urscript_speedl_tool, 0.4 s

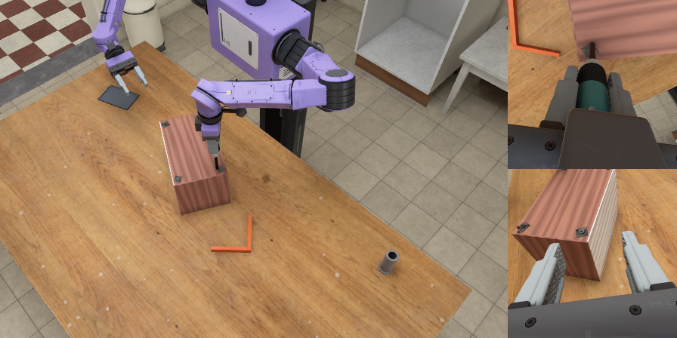R -409 1082 1134, 54 40 -74, -81 0 -59, 60. L -124 1057 857, 0 100 0, 1 0 100, 31. Base. Camera 2122, 0 81 59, 100 0 0

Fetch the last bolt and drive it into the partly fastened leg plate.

speedl(in_tool([0.000, 0.000, 0.000, 0.00, 0.00, 0.00]), a=5) # right
rq_move(92) # right
speedl(in_tool([0.000, 0.000, 0.000, 0.00, 0.00, 0.00]), a=5) # left
rq_move(255) # left
set_base([0.000, 0.000, 0.000])
